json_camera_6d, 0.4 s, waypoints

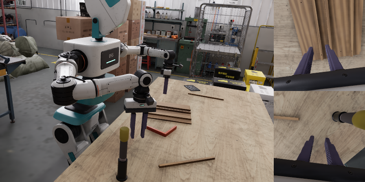R 3 192 993, -8 94 34, -97 1 -25, 34. L 200 1 1607, -7 93 35, -18 34 -92, 38. Base. Camera 678, 7 -94 -35
{"right": {"position": [0.003, 0.192, 0.993], "rotation": [0.236, 0.348, -0.907, -0.968, 0.006, -0.250], "gripper": 0.034}, "left": {"position": [0.200, 0.001, 1.607], "rotation": [0.981, 0.128, -0.147, -0.183, 0.335, -0.924], "gripper": 0.038}, "base": [0.000, 0.000, 0.000]}

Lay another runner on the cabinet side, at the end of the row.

{"right": {"position": [0.036, 0.201, 1.038], "rotation": [0.637, 0.306, -0.707, -0.767, 0.162, -0.621], "gripper": 0.034}, "left": {"position": [0.200, 0.001, 1.607], "rotation": [0.981, 0.128, -0.148, -0.183, 0.334, -0.924], "gripper": 0.038}, "base": [0.000, 0.000, 0.000]}
